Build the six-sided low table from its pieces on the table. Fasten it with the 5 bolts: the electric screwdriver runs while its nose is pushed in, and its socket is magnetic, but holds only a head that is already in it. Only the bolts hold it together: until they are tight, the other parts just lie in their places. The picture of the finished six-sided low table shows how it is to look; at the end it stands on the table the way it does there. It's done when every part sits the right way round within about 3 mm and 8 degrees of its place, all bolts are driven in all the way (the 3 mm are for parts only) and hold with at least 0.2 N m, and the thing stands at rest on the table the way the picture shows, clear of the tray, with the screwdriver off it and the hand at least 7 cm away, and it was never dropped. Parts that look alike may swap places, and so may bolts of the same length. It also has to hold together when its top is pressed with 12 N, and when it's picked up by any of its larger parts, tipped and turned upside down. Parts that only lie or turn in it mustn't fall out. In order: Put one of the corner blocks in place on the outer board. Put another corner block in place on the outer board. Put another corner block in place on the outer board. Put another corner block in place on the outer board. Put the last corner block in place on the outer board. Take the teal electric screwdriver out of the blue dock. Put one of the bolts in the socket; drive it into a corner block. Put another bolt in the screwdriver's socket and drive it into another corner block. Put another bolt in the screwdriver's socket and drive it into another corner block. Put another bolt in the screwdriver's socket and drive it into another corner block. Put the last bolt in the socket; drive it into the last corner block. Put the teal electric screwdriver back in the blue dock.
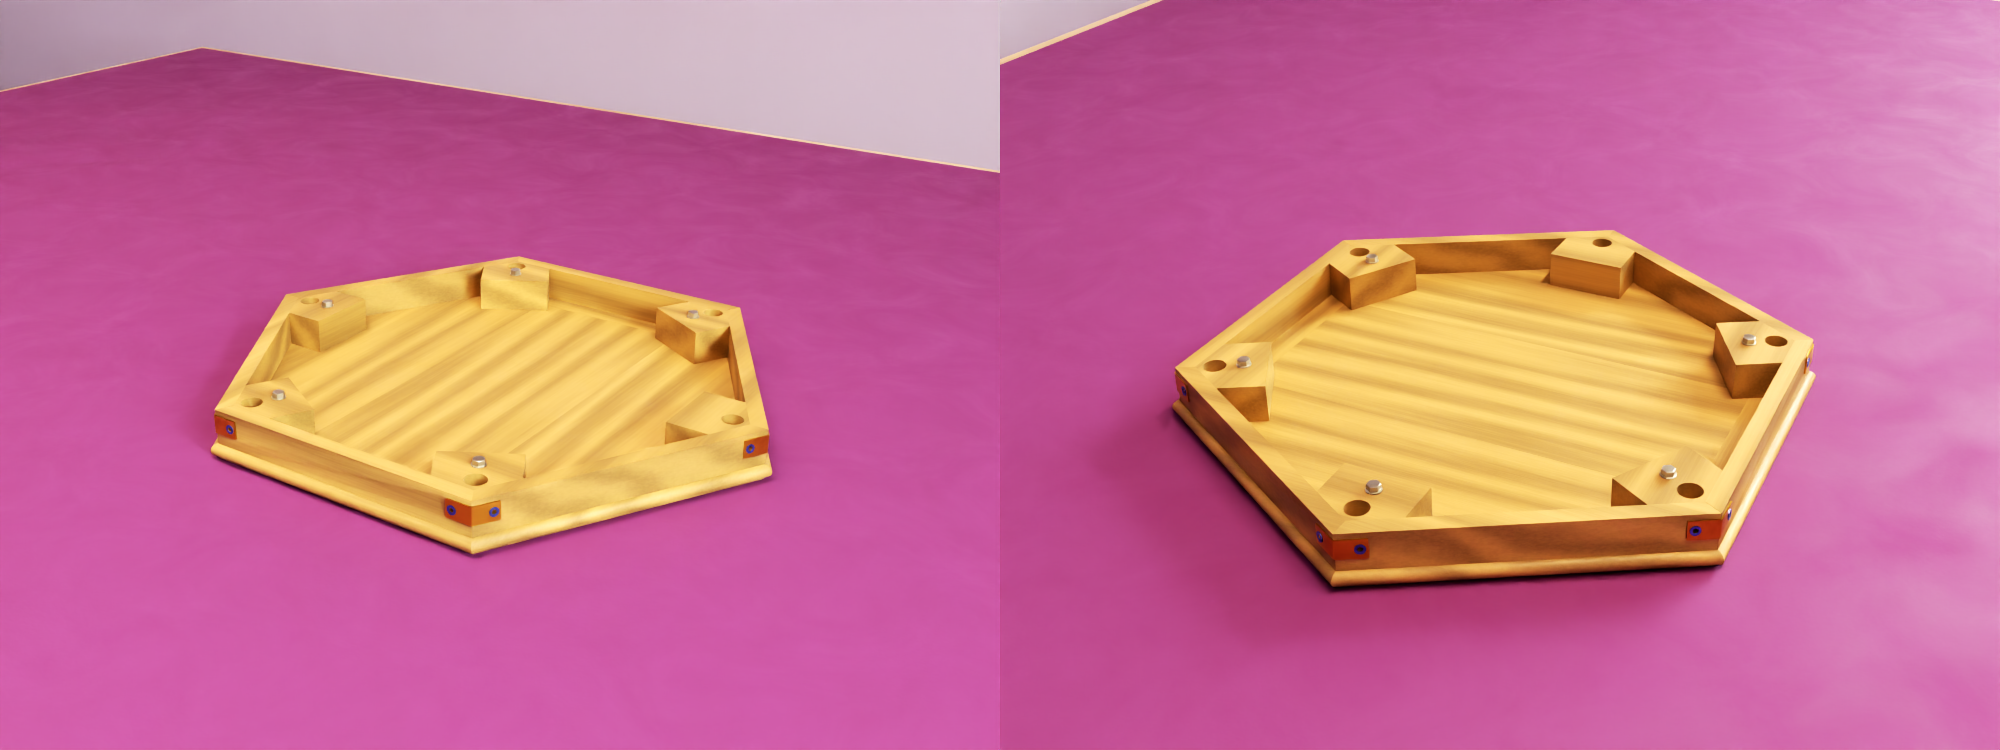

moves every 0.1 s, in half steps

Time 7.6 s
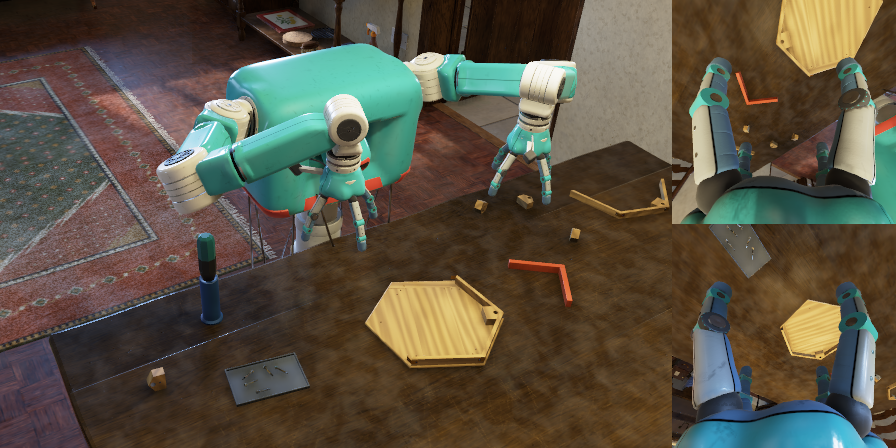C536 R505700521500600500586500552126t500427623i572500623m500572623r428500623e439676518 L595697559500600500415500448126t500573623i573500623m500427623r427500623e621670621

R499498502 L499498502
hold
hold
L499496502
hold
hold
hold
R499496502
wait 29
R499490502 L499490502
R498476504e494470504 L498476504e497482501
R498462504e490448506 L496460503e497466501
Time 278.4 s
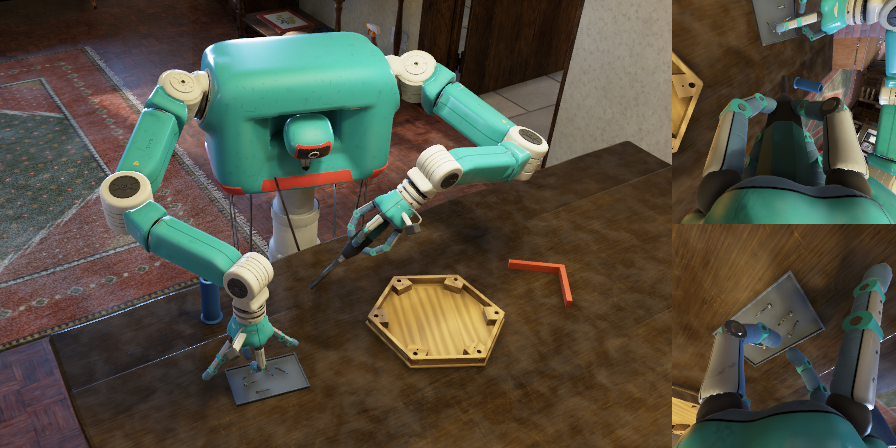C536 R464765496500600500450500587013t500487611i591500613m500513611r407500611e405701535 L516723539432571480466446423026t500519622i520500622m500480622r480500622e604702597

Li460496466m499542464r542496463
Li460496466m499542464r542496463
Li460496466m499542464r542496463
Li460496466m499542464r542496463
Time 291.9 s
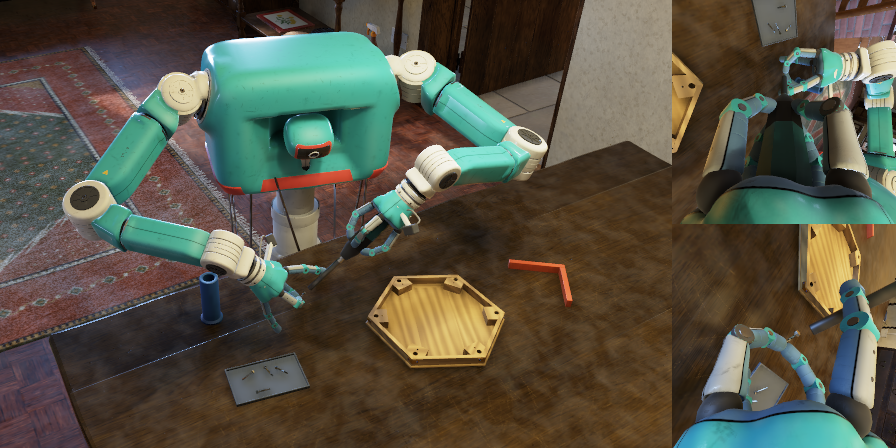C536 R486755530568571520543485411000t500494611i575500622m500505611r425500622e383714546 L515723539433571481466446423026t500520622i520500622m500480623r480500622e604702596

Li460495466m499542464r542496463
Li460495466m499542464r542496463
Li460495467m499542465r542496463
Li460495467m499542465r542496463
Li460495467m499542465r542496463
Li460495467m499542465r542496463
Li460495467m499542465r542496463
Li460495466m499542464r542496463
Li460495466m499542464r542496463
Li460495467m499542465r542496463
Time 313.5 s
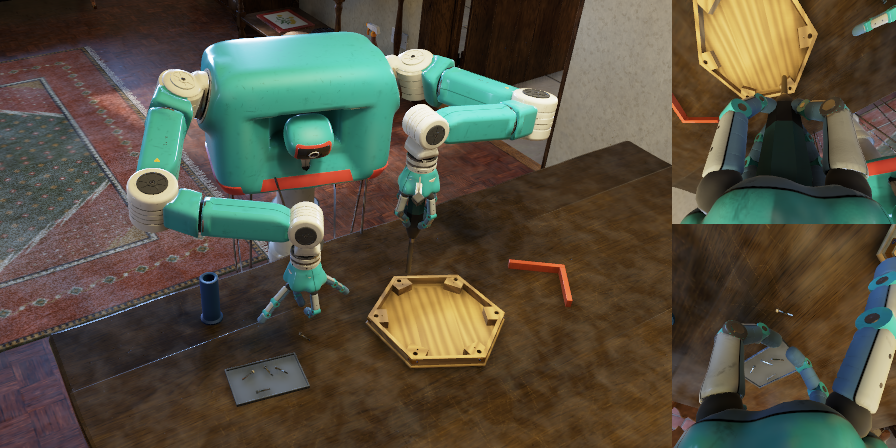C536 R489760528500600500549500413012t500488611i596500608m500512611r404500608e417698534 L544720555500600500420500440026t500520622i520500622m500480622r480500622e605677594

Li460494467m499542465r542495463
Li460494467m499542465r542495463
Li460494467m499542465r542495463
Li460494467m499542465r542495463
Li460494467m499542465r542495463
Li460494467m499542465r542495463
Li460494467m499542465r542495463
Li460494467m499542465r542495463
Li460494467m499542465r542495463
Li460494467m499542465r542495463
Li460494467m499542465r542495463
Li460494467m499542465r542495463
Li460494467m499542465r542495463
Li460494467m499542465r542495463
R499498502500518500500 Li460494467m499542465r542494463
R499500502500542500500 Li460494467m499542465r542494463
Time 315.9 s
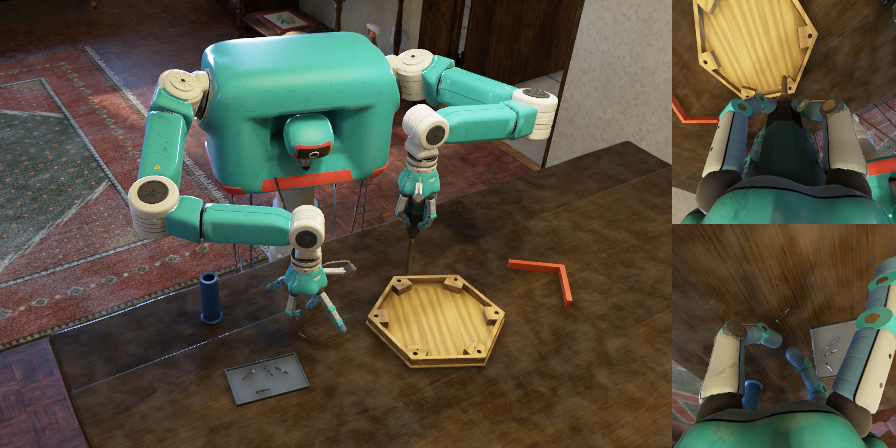C536 R489761528500600500431500427012t500488611i596500608m500512611r404500608e417703535 L544720555500600500420500440026t500520622i520500622m500480622r480500622e605677594

R501502502500586500500 Li460494467m499542465r542494463
R501502502500586500500 Li460494467m499542465r542494463
R499502502500586500500 Li460494467m499542465r542494463
R499502502499586502500e502524509 Li460494467m499542465r542494463
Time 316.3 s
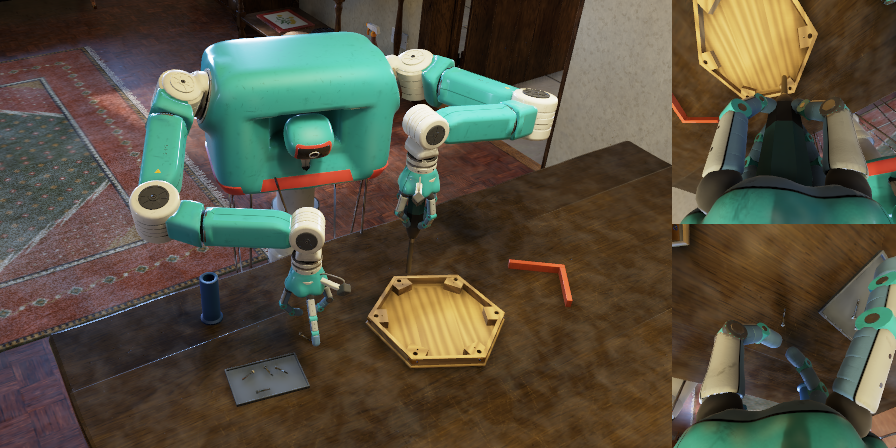C536 R490762528500600500403500476012t500488611i596500608m500512611r404500608e417706536 L544720556500600500420500440026t500520622i520500622m500480622r480500622e605677594

R499502502499586502500 Li460494467m499542465r542494463
R501502502498586499500 Li460494467m499542465r542494463
R500502500498586499500 Li460494467m499542465r542494463
R500502500500586500500 Li460494467m499542465r542494463
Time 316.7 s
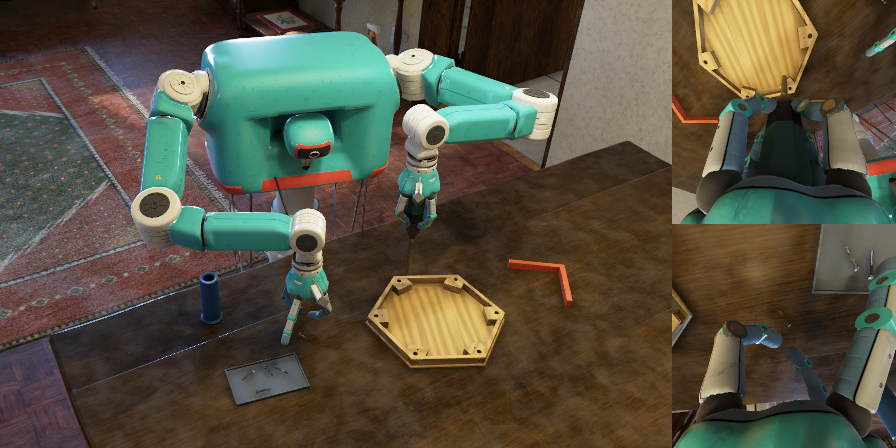C536 R490764528500600500409500540012t500488611i596500608m500512611r404500608e418711538 L544720555500600500420500440026t500520622i520500622m500480622r480500622e605677594

R500502500500586500500 Li460494467m499542465r542494463
R500502500500586500500 Li460494467m499542465r542494463
R499502502500586500500 Li460494467m499542465r542494463
R499502502500586500500 Li460494467m499542465r542494463
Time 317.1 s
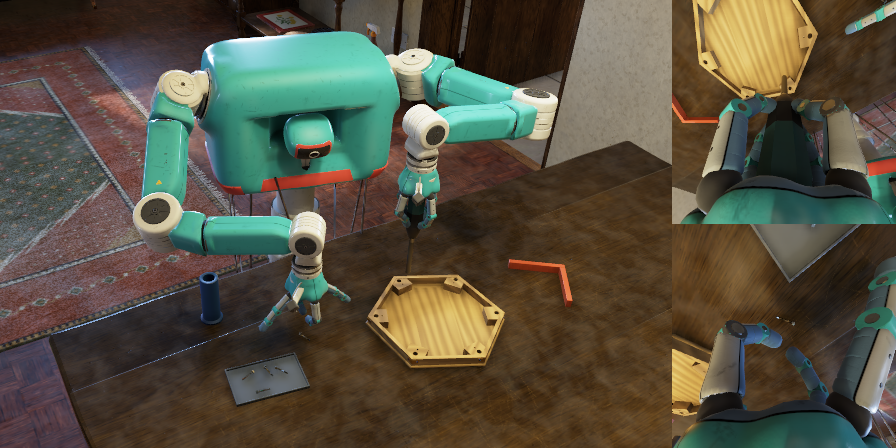C536 R490765528500600501453499588012t500488611i596500608m500512611r404500608e418715539 L544720556500600500420500440026t500520622i520500622m500480622r480500622e605677594

R501502502498586499500 Li460494467m499542465r542494463
R501502502500586500500e506528514 Li460494467m499542465r542494463
R499500502500580500500 Li460494467m499542465r542494463
R499500502499572502500 Li460494467m499542465r542494463
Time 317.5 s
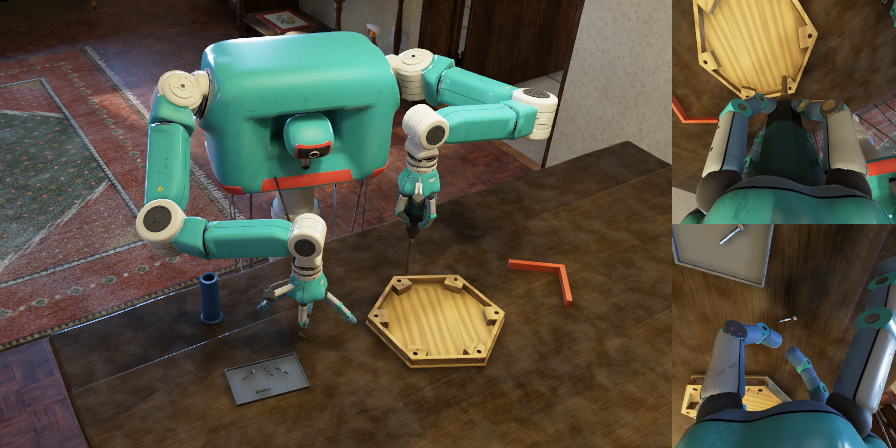C536 R490766528500600500523500597012t500488611i596500608m500512611r404500608e419721542 L544720556500600500420500440026t500520622i520500622m500480622r480500622e605677594

R501500502500560500500 Li460494467m499542465r542494463
R499502502500546500500 Li460494467m499542465r542494463
R499500502500528500500e500500500 Li460494466m499542465r542494462
R499498502 Li460494466m499542465r542494462
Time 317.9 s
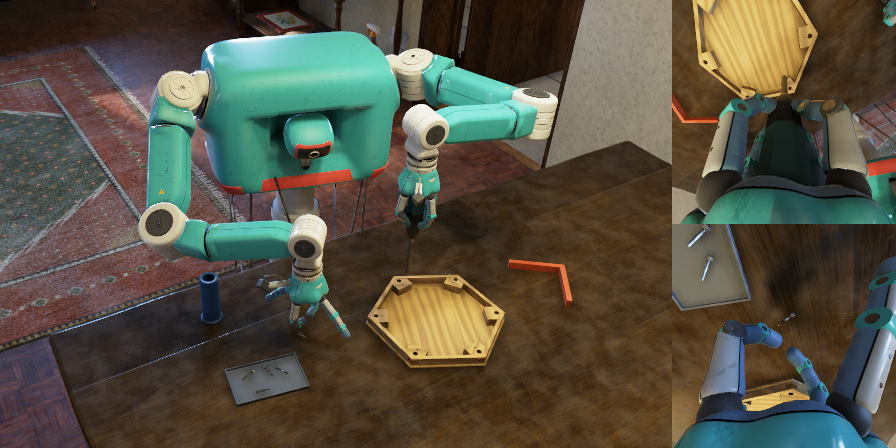C536 R490767528500600500555499583012t500488611i596500608m500512611r404500608e420723543 L544720556500600500420500440026t500520622i520500622m500480622r480500622e605677594

Li460494467m499542465r542494463
Li460494467m499542465r542494463
Li460494467m499542465r542494463
Li460494466m499542465r542494462
Li460494466m499542465r542494462
Li460494466m498542465r542494462
Li460494467m498542465r542494463
Li460494466m498542465r542494462
Li460494466m498542465r542494462
Li460494466m498542465r542494462
Li460494466m498542465r542494462
Li460494466m498542465r542494462
Li460494466m498542465r542494462
Li460494466m498542465r542494462
Li460494466m498542465r542494462
Li460494466m498542465r542494462
Li460494466m498542465r542494462
Li460494466m498542465r542494462
Li460494466m498542465r542494462
Li460494466m498542465r542494462
Li460494466m498542465r542494462
Li460494466m498542465r542494462
Li460494466m498542465r542494462
Li460494466m498542465r542494462
Li460494466m498542465r542494462
Li460494466m498542465r542494462
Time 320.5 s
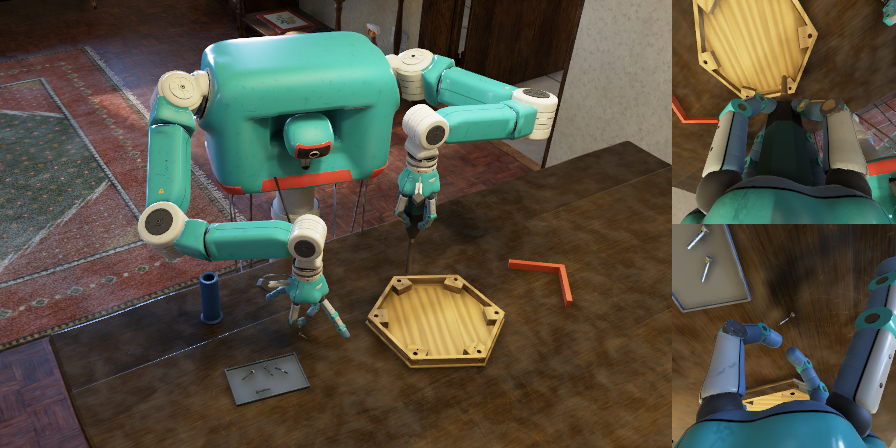C536 R490767528500600500556499583012t500488611i596500608m500512611r404500608e420722543 L544720556500600500420500440026t500520622i520500622m500480622r480500622e605677594

Li460494466m498542465r542494462
Li460494466m498542465r542494462
Li460494466m498542465r542494462
Li460494466m498542465r542494462
Li460494466m498542465r542494462
Li460494466m498542465r542494462
Li460494466m498542465r542494462
Li460494466m498542465r542494462
Li460494466m498542465r542494462
Li460494466m498542465r542494462
Li460494466m498542465r542494462
Li460494466m498542465r542494462
Li460494466m498542465r542494462
Li460494466m498542465r542494462
Li460494466m498542465r542494462
Li460494466m498542465r542494462
R499508502500502500500 Li460494466m498542465r542494462
R501530502498506499500 Li460494466m498542465r542494462
R501544502498510501500 Li460494466m498542465r542494462
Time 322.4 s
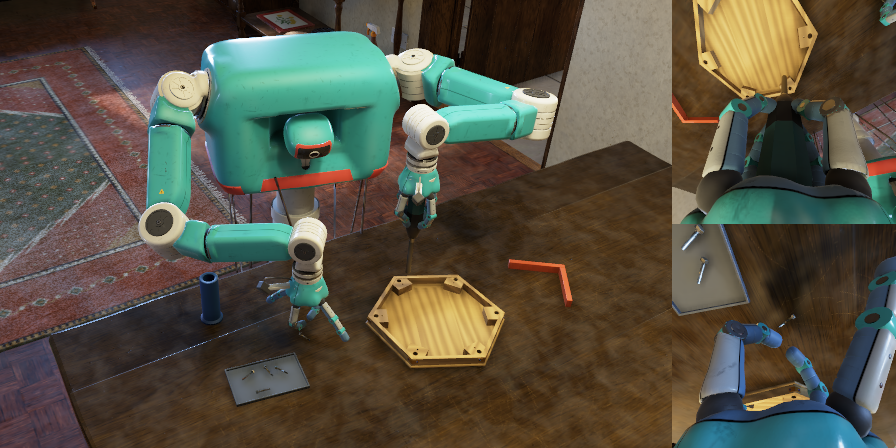C536 R490770528500600500558500582012t500488611i596500608m500512611r404500608e420724544 L544720556500600500420500440026t500520622i520500622m500480622r480500622e605677594

R501542502500510500500 Li460494466m498542465r542494462
R500534500500508500500 Li460494466m498542465r542494462
R498528501 Li460494466m498542465r542494462
R498518501498504499500 Li460494466m498542465r542494462
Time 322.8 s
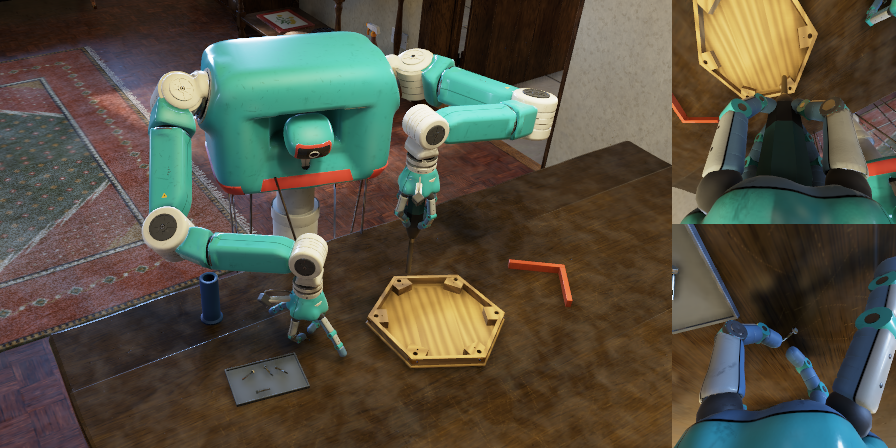C536 R490778528500600500562500578012t500488611i596500608m500512611r404500608e420727546 L544720555500600500420500440026t500520622i520500622m500480622r480500622e605677594

R499506502 Li460494466m498542465r542494462
Li460494466m498542465r542494462
Li460494466m498542465r542494462
Li460494466m498542465r542494462
Li460494466m498542465r542494462
R499500502 Li460494466m498542465r542494462
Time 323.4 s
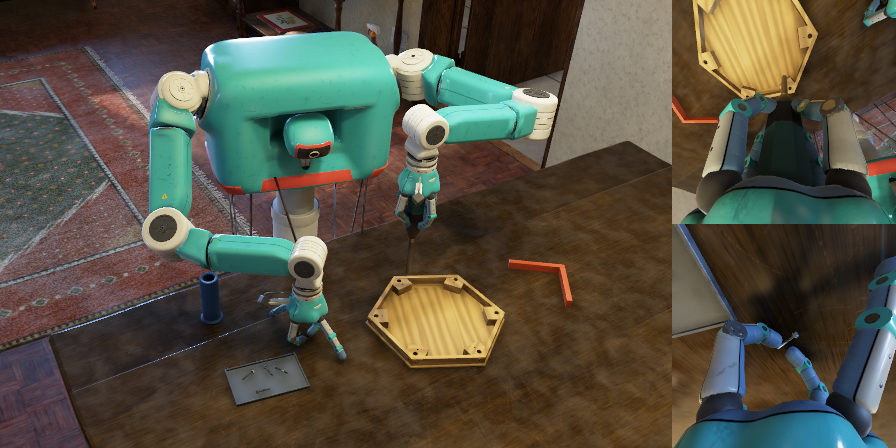C536 R490780528500600499563500578012t500488611i596500608m500512611r404500608e420728547 L544720556500600500420500440026t500520622i520500622m500480622r480500622e605677594

R499502502 Li460494466m498542465r542494462
R499502502 Li460494466m498542465r542494462
R499502502 Li460494466m498542465r542494462
R499502502 Li460494466m498542465r542494462
R499502502 Li460494466m498542465r542494462
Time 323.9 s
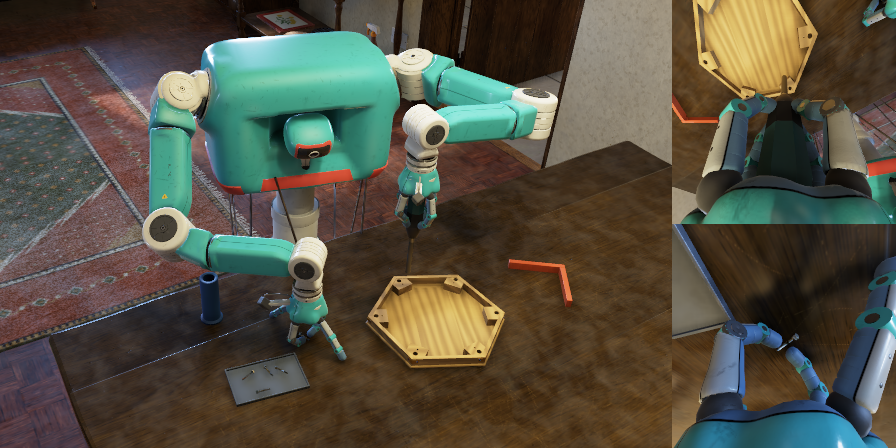C536 R490780528500600499563501578011t500488611i596500608m500512611r404500608e420728547 L544720556500600500420500440026t500520622i520500622m500480622r480500622e605677594

Li460494466m498542465r542494462
Rt500504501m500496501 Li460494466m498542465r542494462
Li460494466m498542465r542494462
Rt500504501m500496501 Li460494466m498542465r542494462
Rt500505500m500495500 Li460494466m498542465r542494462
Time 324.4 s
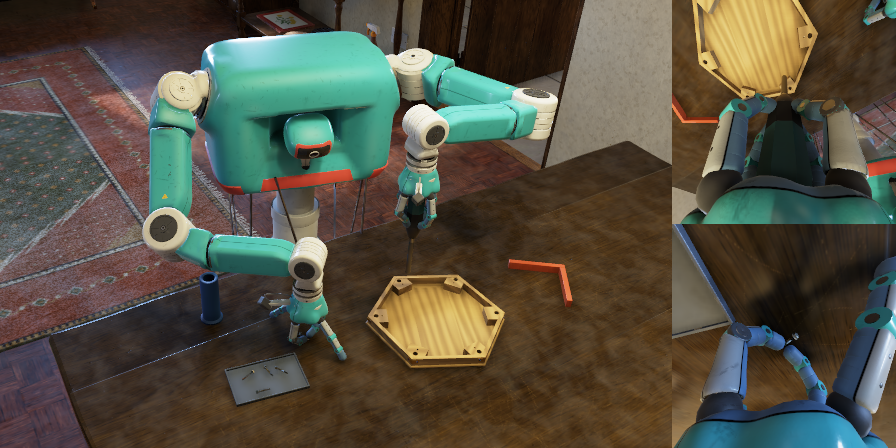C536 R490780528500600499563500578004t500492611i596500608m500509611r404500608e420728547 L544720556500600500420500440026t500520622i520500622m500480622r480500622e605677594

Rt500505500m500495500 Li460494466m498542465r542494462
Rt500505500m500495500 Li460494466m498542465r542494462
Rt500500499m500499500 Li460494466m498542465r542494462
Rt500501498i498500502m500496497r502500502e498494493 Li460494466m498542465r542494462
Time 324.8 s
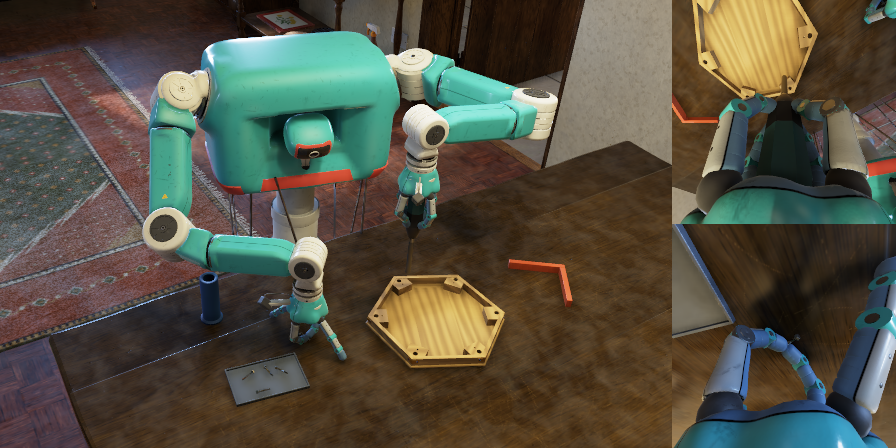C536 R490780528500600499563500578000t500495611i596500608m500506611r404500608e420728547 L544720556500600500420500440026t500520622i520500622m500480622r480500622e605677594

Rt500502497i496500504m500495496r504500503 Li460494466m498542465r542494462
Rt500503498i495500504r505500504 Li460494466m498542465r542494462
Ri495500504m500496498r505500504 Li460494466m498542465r542494462
Rr504500503 Li460494466m498542465r542494462
Ri495500504r504500503 Li460494466m498542465r542494462
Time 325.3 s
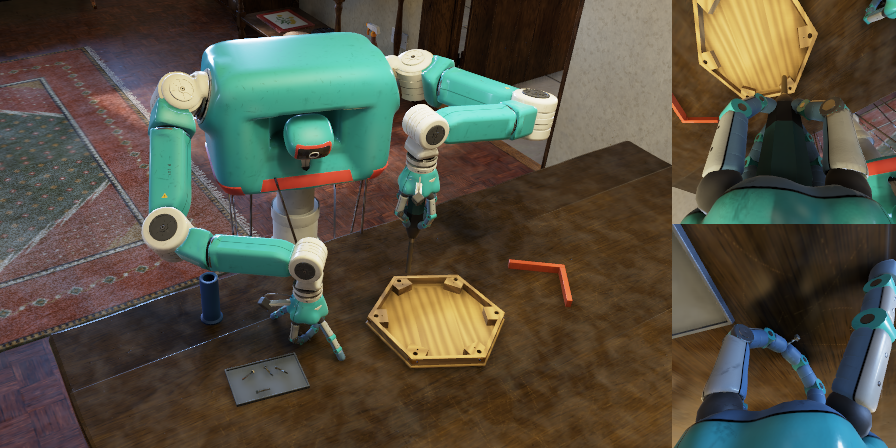C536 R490781528500600499563500578000t500495610i594500611m500506610r408500612e420727546 L544720556500600500420500440026t500520622i520500622m500480622r480500622e605677594

Rr505500504 Li460494466m498542465r542494462
Ri495500504 Li460494466m498542465r542494462
Li460494466m498542465r542494462
Ri495500504r505500504 Li460494466m498542465r542494462
Li460494466m498542465r542494462
Li460494466m498542465r542494462
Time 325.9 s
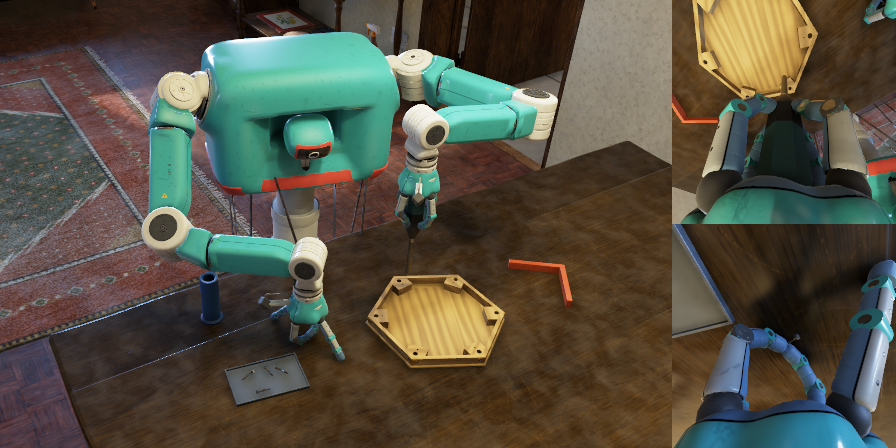C536 R490780528500600499563500578000t500495610i593500611m500506610r408500612e420727546 L544720556500600500420500440026t500520622i520500622m500480622r480500622e605677594

Rm500495497 Li460494466m498542465r542494462
Rt500504498m500494496 Li460494466m498542465r542494462
Rr505500504 Li460494466m498542465r542494462
Rt500505497m500493495 Li460494466m498542465r542494462
R498498501 Li460494466m498542465r542494462
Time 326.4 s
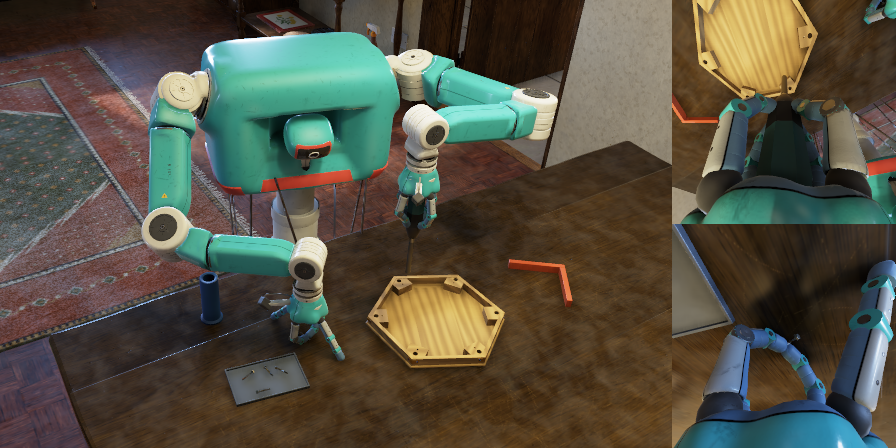C536 R490780528500600499563500578000t500495610i593500611m500506610r409500613e420727546 L544720556500600500420500440026t500520622i520500622m500480622r480500622e605677594

R498492501i495500504m500492494r506500504 Li460494466m498542465r542494462
R496486501i495500504r506500504 L492496498500498506500i460494466m498542465r542494462
R496476501i495500504 L469498485497490524500i460494466m498542465r542494462
R498464499500498500500i494500504r505500503 L446500470496482543500i460494466m498542465r542494462
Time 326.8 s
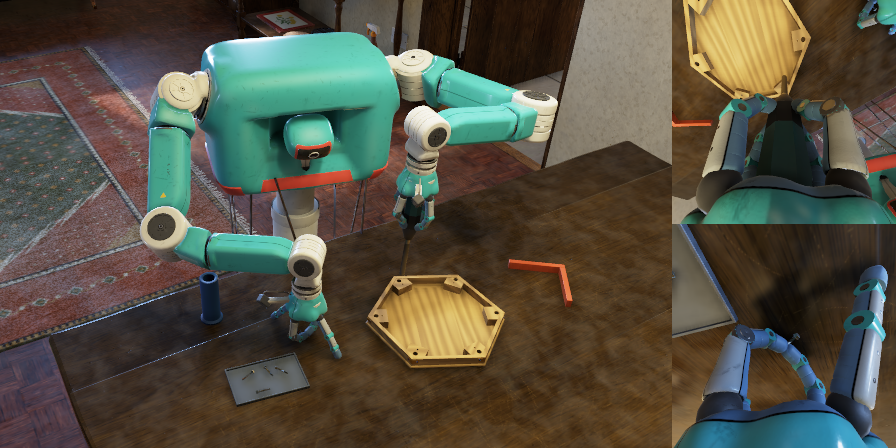C536 R490778528500600499563500578000t500495610i589500615m500506610r414500617e419726545 L541721554492600499423493437026t500520622i520500622m500480622r480500622e605679594

R495448496500496500500i496500503r505500503 L433502459493478558500i460494466m498542465r542494462
R482438489500486500500r505500503 L426504455492474564500i460494466m498542465r542494462
R456442473501464502500i498500501r504500502 L425504457492474562500i460494466m498542465r542494462
R433452458501444502500i499500500r503500502 L432506461492478556500i460494466m498542465r542494462
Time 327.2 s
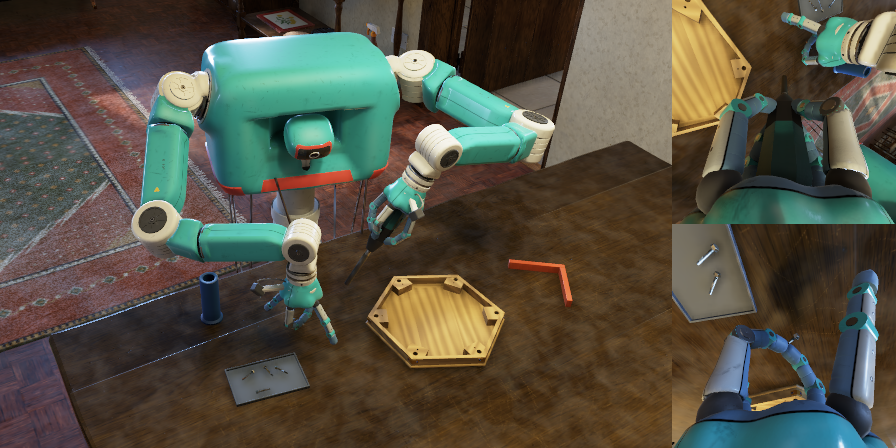C536 R485767524499600500552501586000t500496610i585500618m500505610r419500620e415720541 L524722544450586489446460426026t500520622i520500622m500480622r480500622e605692595

R423458450500434500500m500493495r503500501 L444506469493482544500i460494467m498542466r542494463
R423464450501434498500t500502499i499500500m500496497r501500500 L462502481497486532500i460494467m498542466r542494463
R427470456500438500500r498500498 L479498492497494518500i460494467m498542466r542494463
R436474462500446500500r496500498 Li460494467m498542466r542494463
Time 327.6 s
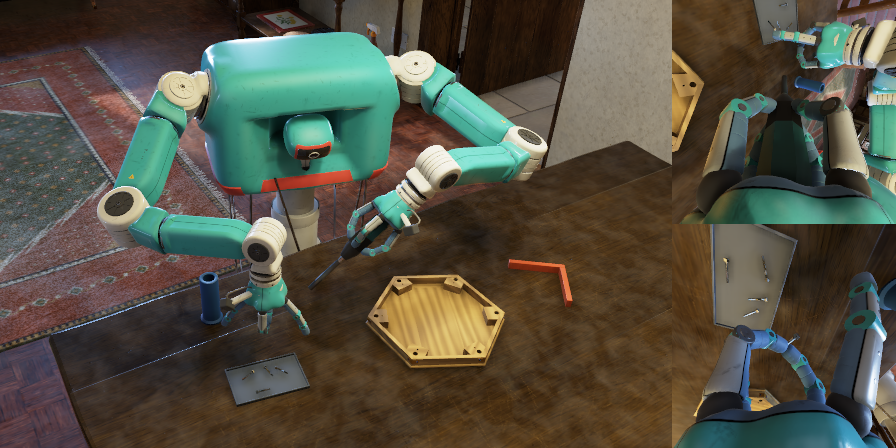C536 R468759513500600500505500600000t500496610i583500618m500505610r421500620e401711539 L515723539432571481465447423026t500520622i520500622m500480623r480500622e603702596

R449478468500456500500i501500500m500495497r495500498 Li460494467m498542466r542494463
R463482477500468500500i501500499r496500498 Li460494467m498542466r542494463
R482490491500484500500i501500499 Li460494467m498542466r542494463
Rt500503498i501500499r499500499 Li460494467m498542466r542494463
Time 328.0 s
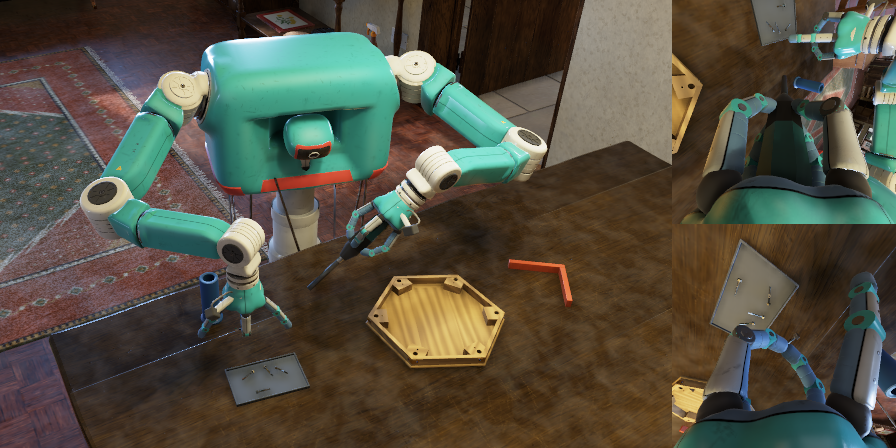C536 R460756508500600500481500598000t500496611i583500618m500505611r417500618e395707539 L515723539432571481465446423026t500520622i520500622m500480623r480500622e604702596

Li460494467m498542466r542494463
Li460494467m498542466r542494463
Li460494467m498542466r542494463
R499496502 Li460494467m498542466r542494463
Li460494467m498542466r542494463
Li460494467m498542466r542494463
Rm500495496 Li460494467m498542466r542494463
Li460494467m498542466r542494463
Li460494467m498542466r542494463
Li460494467m498542466r542494463
Li460494467m498542466r542494463
Li460494467m498542466r542494463
Li460494467m498542466r542494463
Li460494467m498542466r542494463
Li460494467m498542466r542494463
Li460494467m498542466r542494463
Li460494467m498542466r542494463
Li460494467m498542466r542494463
Li460494467m498542466r542494463
Li460494467m498542466r542494463
Li460494467m498542466r542494463
Li460494467m498542466r542494463
Li460494467m498542466r542494463
Li460494466m498542466r542494463
Li460494466m498542466r542494463
Li460494467m498542466r542494463
Li460494467m498542466r542494463
Li460494467m498542466r542494463
Li460494466m498542466r542494463
Li460494466m498542466r542494463
Li460493466m498542466r542494463
Li460493467m498542466r542494463
R499494502500496500500 Li460493467m498542466r542494463
